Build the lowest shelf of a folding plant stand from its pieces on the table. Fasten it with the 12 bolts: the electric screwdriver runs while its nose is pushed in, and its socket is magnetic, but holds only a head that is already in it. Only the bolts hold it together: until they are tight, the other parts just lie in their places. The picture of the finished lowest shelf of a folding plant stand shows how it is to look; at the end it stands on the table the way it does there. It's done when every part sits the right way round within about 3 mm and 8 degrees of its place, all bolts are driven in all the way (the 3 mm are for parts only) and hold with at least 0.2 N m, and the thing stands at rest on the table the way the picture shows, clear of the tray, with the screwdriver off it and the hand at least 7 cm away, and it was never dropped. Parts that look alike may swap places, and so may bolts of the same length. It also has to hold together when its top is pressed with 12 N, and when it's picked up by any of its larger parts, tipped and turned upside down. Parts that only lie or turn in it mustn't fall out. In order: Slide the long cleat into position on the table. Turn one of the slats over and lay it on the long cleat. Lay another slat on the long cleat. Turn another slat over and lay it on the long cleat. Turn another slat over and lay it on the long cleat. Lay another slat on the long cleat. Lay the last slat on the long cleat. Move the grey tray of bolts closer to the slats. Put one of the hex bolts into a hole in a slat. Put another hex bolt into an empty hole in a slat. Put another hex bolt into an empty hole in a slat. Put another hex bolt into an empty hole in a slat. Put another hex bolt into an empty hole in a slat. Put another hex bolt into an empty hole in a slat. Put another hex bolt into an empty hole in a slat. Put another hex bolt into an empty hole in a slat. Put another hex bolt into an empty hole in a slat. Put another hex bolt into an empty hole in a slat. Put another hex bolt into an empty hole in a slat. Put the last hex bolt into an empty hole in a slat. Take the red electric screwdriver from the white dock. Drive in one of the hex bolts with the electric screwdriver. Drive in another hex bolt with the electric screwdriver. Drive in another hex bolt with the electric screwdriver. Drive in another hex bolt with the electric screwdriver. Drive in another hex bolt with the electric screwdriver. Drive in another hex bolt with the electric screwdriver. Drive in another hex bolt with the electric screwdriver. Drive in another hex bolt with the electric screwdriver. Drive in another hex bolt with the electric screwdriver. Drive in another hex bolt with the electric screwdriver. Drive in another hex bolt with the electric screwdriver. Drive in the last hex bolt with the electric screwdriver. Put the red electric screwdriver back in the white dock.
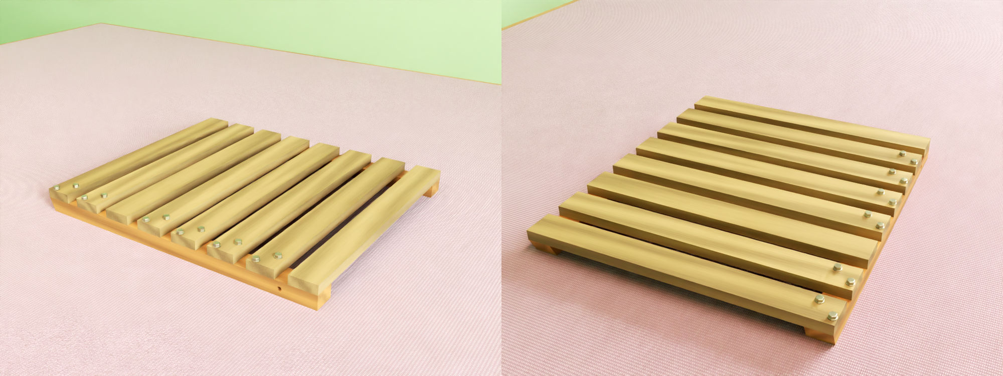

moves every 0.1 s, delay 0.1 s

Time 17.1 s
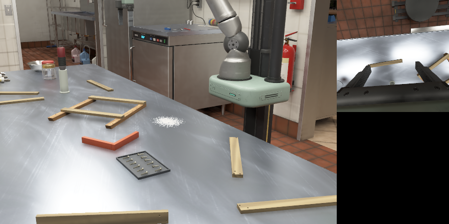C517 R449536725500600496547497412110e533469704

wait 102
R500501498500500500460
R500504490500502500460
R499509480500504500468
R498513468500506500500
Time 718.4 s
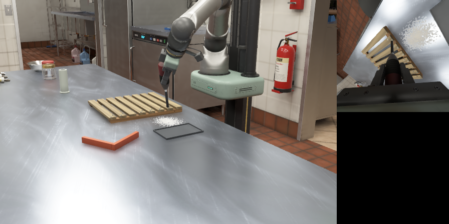C517 R496577590471585544482540410035e552500642

R491486509498499501500
R479489516498499500500
R470491525498499500500
R464491530497498501500
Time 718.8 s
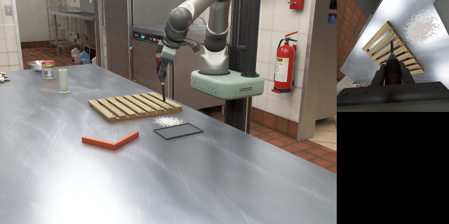C517 R492570595469587539483536408035e551492648

R464491532496497501500
R462491532496497501500
R461491532496498501500e489485517
R462490531496498500500
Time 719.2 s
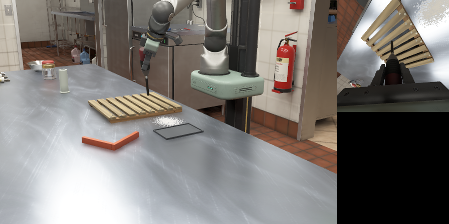C517 R475567609467588533486530406035e546484657

R462490532496498500500
R462491532496498501500
R462491532496498501500
R461491531496497501500
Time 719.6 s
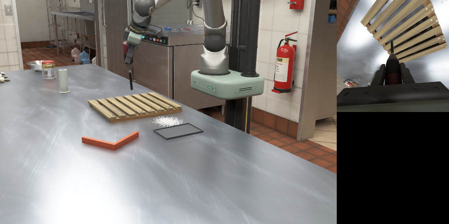C517 R458563623466590526489524404035e540478664

R460492531496497500500
R460491531496498500500
R460490531496498501500
R461491531497498501500
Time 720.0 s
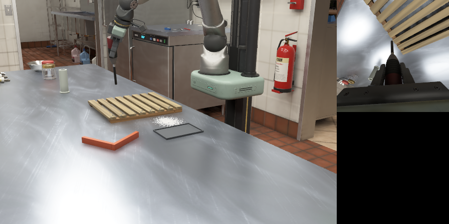C517 R440559637465592519493518402035e532476672

R462492532497498500500
R461493532496497500500
R461492533496497501500
R462492533496498501500
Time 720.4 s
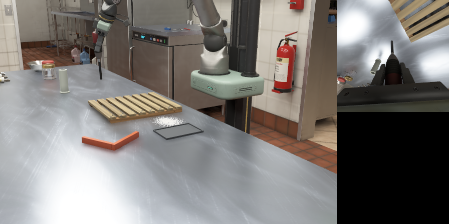C517 R423556651464592513497512401035e522475678

R462492533496498500500
R461492533496498500500
R461493532496498500500
R461493531496498501500
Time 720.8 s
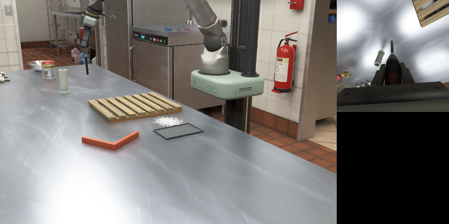C517 R406553665464593506500506400035e510478685

R461493532496498501500
R461493533496498500500
R462494532496497500500
R464494529496498501500
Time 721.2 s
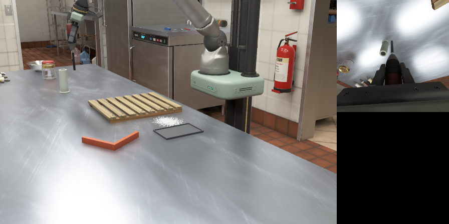C517 R388550679464593499503500400035e496485693

R469494524497499501500
R479498516498499500500
R488501509499499500500
R495501503
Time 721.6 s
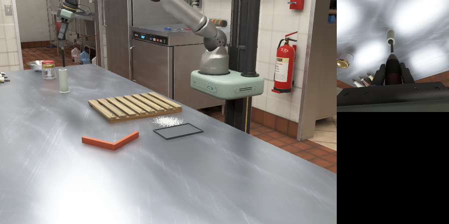C517 R375548690464593494506496400035e484495701

R498500501
R500499500
hold
hold
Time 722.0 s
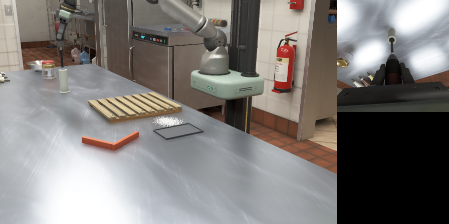C517 R374548691464593493506495400035e482497702

hold
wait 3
R500501500
R500508500
R500517500
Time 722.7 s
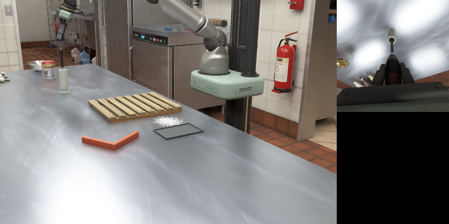C517 R374549691464593493506495400035e482496702

R500526500
R501531500e500502494
R501533500
R501531500
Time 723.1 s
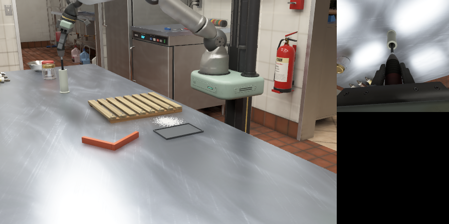C517 R374562691464593493506495400035e482497700

R500527501
R500521500
R500514500
R500509500
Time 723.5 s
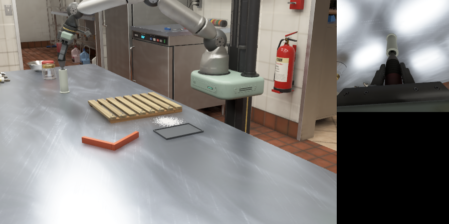C517 R374573691464593493506495400035e481499699

R500507500
R500508500
R501508500
R501507500
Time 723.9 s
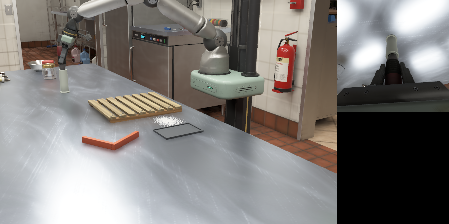C517 R373577691464593493506495400035e480501699

hold
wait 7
R500501500499500500500
R500502500499500500525
hold
